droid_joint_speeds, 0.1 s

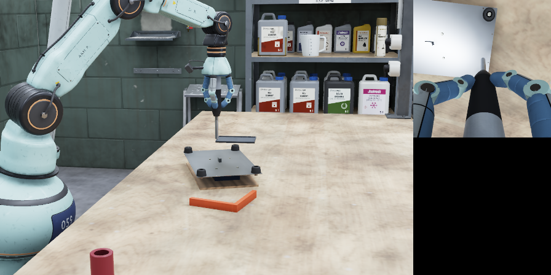R joints -49 28 73 -9 72 -35, 377 416 957, 0 -2 -100, 7 100 -2, 24, tips 0 -18 145, 19 8 146, -17 11 146. Torso joints 155. Base. Camera 680 -1401 1244, -18 96 -21, 98 18 -1

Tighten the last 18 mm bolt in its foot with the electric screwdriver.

[-0.10, -0.36, 0.60, -0.02, -0.26, 1.44, 0.94, 0.000, 0.000, 0.000, 0.000, 0.000, 0.000, 0.000, 0.000, 0.000, 0.000, 0.000, 0.000, 0.00]
